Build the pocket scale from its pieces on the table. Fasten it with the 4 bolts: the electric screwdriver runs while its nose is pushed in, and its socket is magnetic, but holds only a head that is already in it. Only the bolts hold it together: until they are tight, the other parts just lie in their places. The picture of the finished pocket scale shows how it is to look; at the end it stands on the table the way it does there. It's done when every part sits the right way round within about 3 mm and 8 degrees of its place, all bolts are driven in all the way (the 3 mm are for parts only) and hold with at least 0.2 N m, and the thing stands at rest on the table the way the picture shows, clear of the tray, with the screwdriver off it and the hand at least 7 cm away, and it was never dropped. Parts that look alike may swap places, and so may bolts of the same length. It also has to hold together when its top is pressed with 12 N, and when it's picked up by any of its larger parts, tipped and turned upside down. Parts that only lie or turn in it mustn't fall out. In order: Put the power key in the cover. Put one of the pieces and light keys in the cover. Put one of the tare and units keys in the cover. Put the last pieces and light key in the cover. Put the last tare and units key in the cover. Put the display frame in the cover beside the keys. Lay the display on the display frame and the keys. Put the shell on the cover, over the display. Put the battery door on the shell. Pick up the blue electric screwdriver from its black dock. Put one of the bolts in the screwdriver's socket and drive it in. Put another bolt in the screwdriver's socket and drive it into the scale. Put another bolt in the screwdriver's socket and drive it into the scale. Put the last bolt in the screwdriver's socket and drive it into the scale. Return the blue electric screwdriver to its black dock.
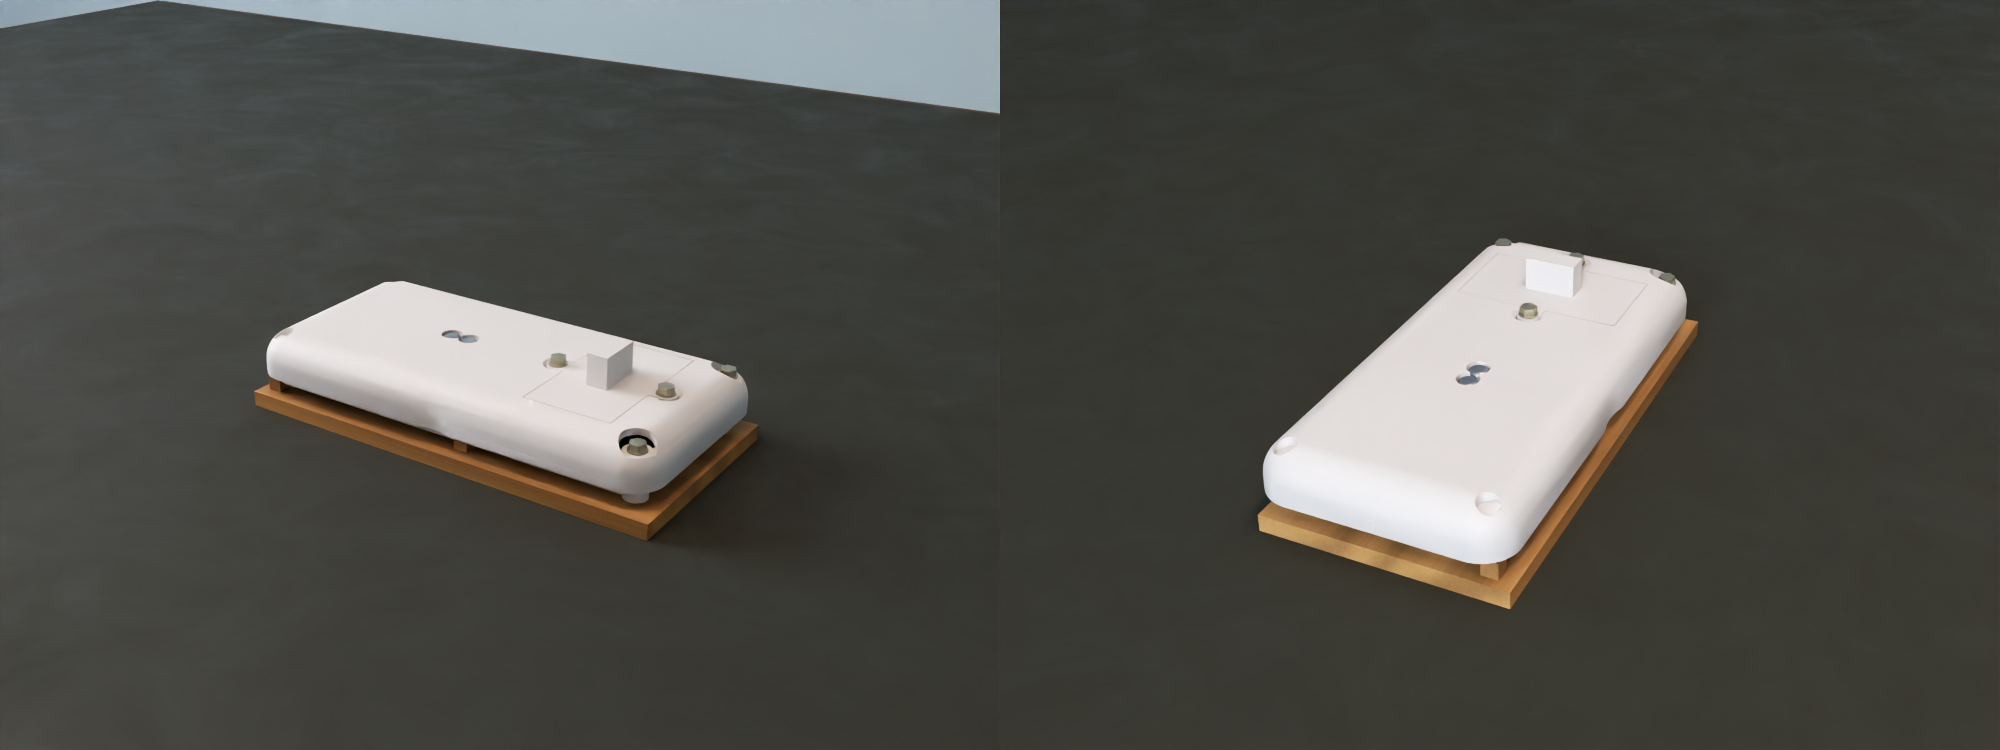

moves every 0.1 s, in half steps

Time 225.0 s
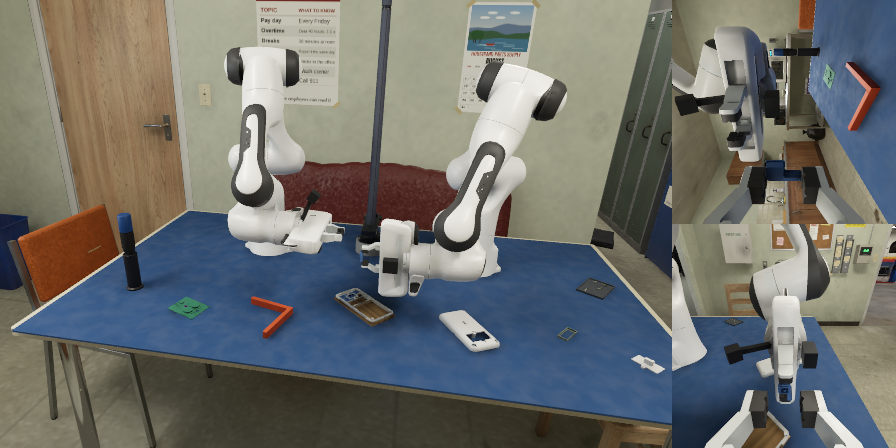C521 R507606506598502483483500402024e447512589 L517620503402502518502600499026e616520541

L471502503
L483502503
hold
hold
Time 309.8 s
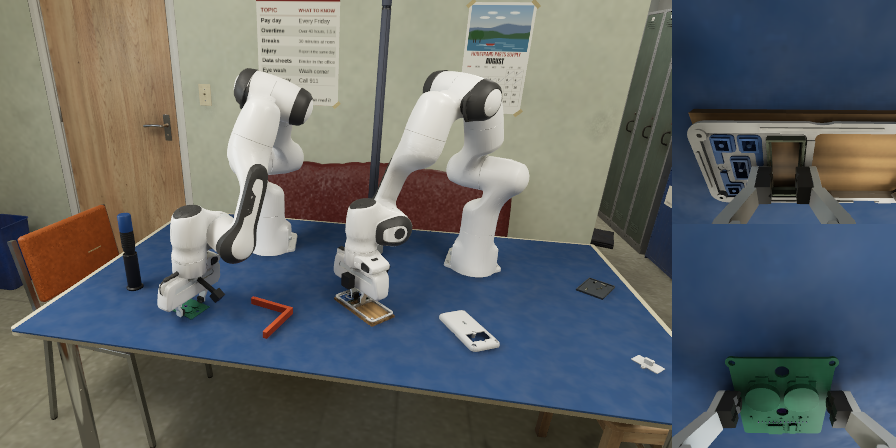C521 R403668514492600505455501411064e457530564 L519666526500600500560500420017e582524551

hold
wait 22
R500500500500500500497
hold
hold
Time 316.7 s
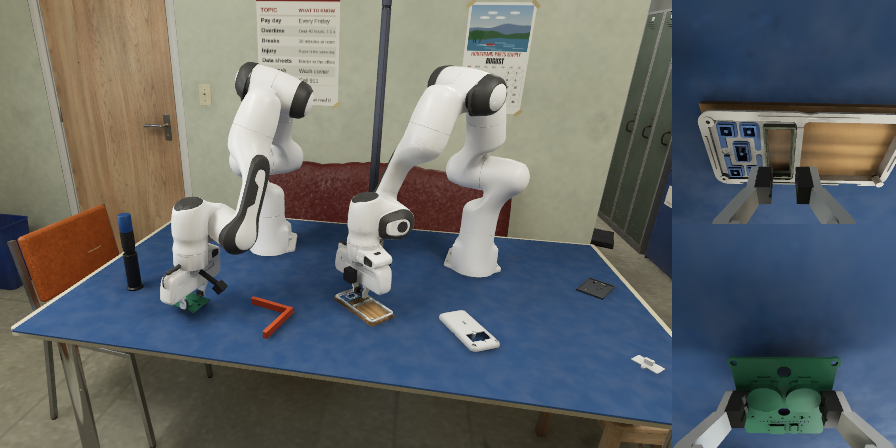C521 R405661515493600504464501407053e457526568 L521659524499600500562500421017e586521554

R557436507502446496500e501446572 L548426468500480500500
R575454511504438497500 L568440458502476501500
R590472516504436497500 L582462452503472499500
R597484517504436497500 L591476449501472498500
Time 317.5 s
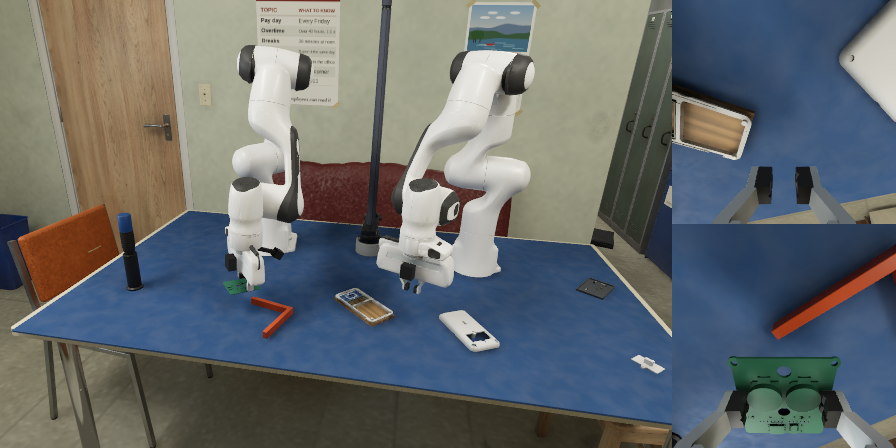C521 R443651521494600502554505416053e456512590 L555646503499600500585501448017e604510564

R605496515503434495500 L596492443499474497500
R606496516502434496500 L595492445499474497500
R605494517502436496500 L591492445501476498500
R604494517502436496500 L589492444500476500500
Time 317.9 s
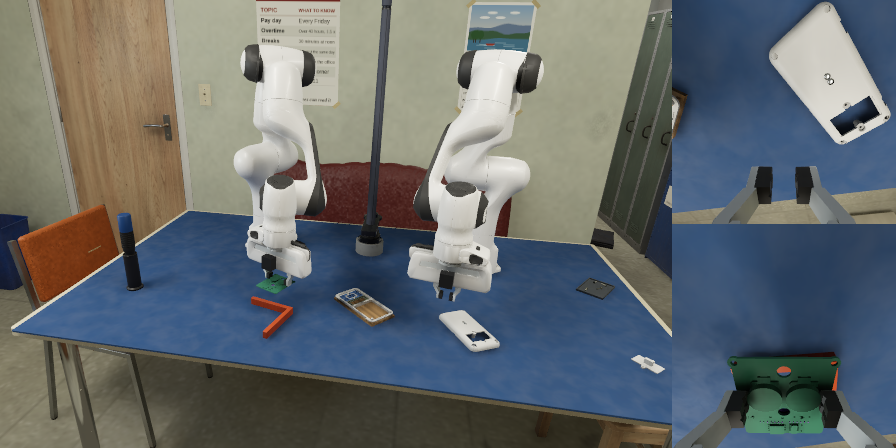C521 R465650524496600501587504451053e458511594 L574644491499600501593501464017e609509563

R602496516502434496500 L579494450498478499500
R602498516502434496500 L567494460498482499500
R602500516502436496500 L548496472501488498500
R602502516499436497500 L531498482501492498500
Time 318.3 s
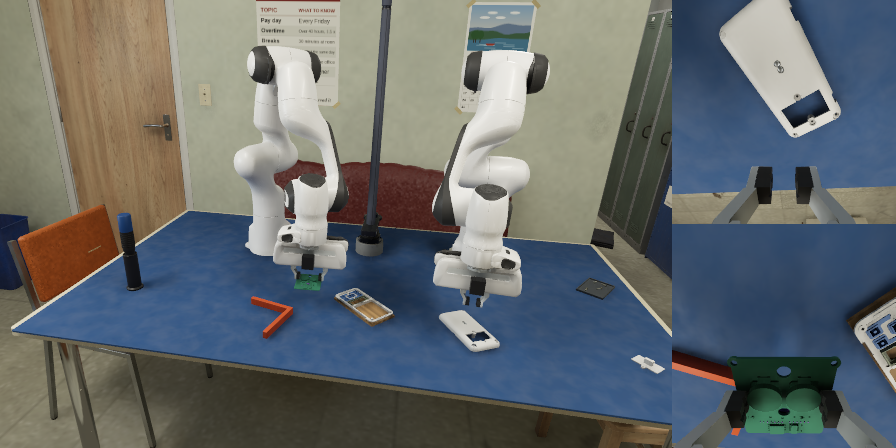C521 R487650527497600501600503498053e462511595 L587643483499600501597501476017e612510561

R602502516499436497500e536508505 L514500489
R605500515500434496500
R598498514502438496500
R587496515501446498500
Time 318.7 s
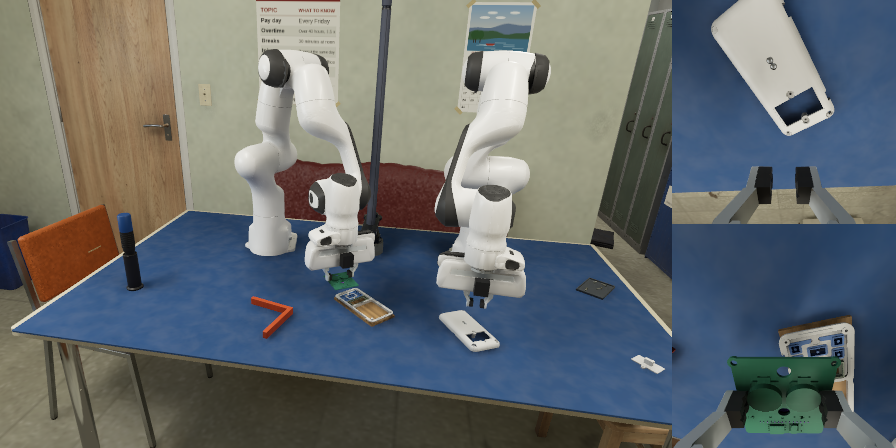C521 R508650530499600500590501544053e469513596 L588643482500600500597500477017e613510560

R565502513501460498500
R545512509499472497500
R522520505499486497500
R506520501
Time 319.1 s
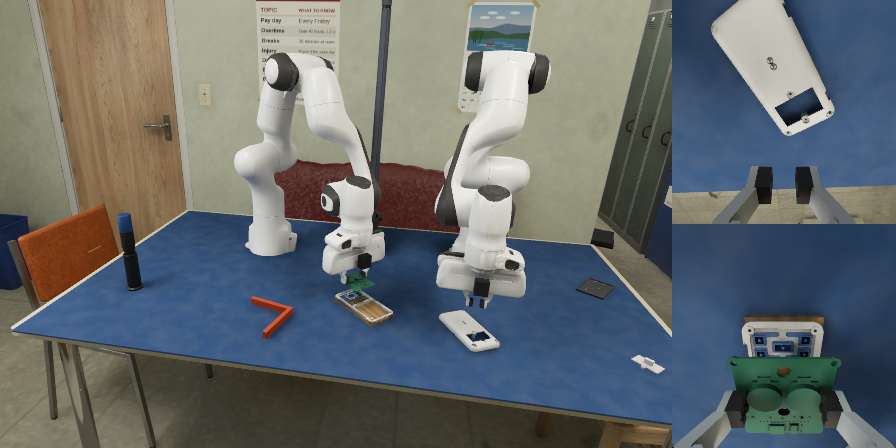C521 R516653531500600500581500559053e473515594 L588643482500600500597500476017e613510560

R498516499500500500500
hold
R500500500
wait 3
L502500501
hold
hold
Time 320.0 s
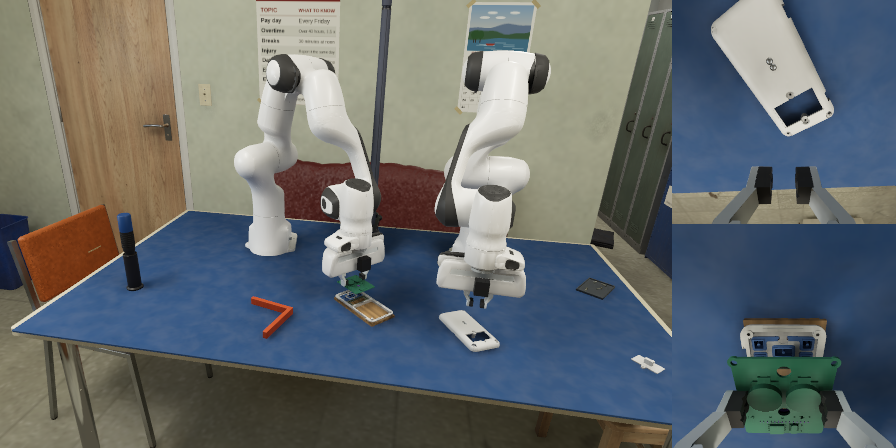C521 R516654531500600500581501559053e474516593 L588643483500600500597500476017e613510560

hold
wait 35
R500508500
R501518498
R501528498
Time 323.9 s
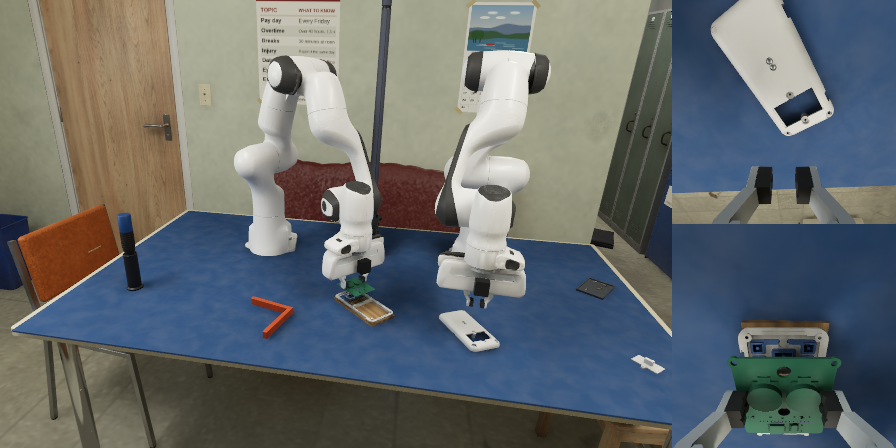C521 R516657531499600500581501559053e476517592 L588643483500600500597500476017e613510560

R499534497e525520486
R498532499
R500524500
R501514498
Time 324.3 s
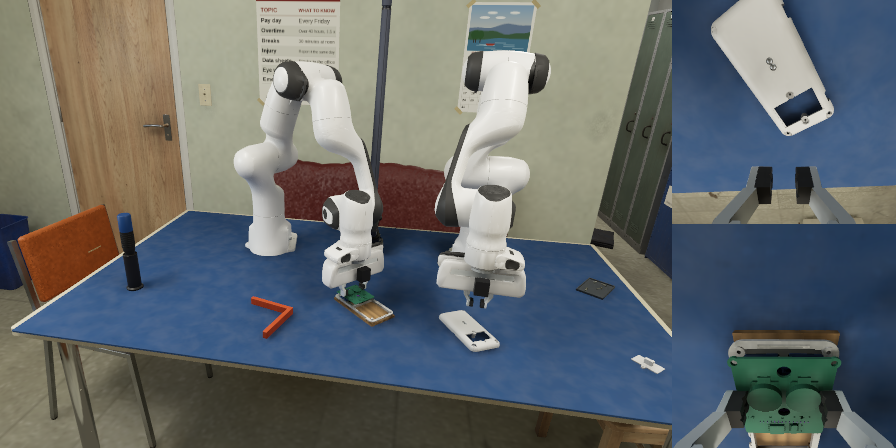C521 R516662531500600500581501559053e480521589 L588643483500600500597500476017e613510560

R501508498
R500504500
hold
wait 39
R499502502
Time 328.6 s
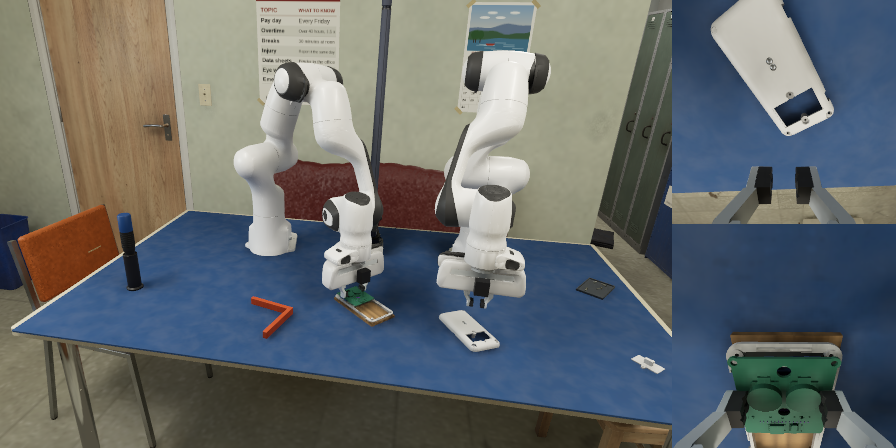C521 R516663531500600500581500559053e480522588 L588643483500600500597500476017e613510560

R500504500
R498506499
hold
hold
